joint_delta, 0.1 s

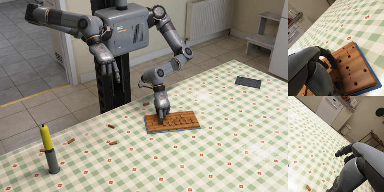R joints 46 122 -31 128 101 -56 37, 504 -360 346, 0 0 -100, 100 0 0, 71, tips 17 -13 122, 29 105 124, 6 44 75, -13 40 67. L joints 43 19 -67 98 13 -76 64, 531 -101 22, 2 -1 -100, -95 30 -2, 18, tips 17 -23 108, 26 -70 109, 6 -45 64, -14 -43 56. Torso joints 587. Base. Camera 1477 -869 950, -68 48 -55, 59 81 -2

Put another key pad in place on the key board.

R500499500499499500500501t500500500i500500500m500500500r500500501 L498499498495498505501485t502490497i499510496m500500500r500501500 B500500500
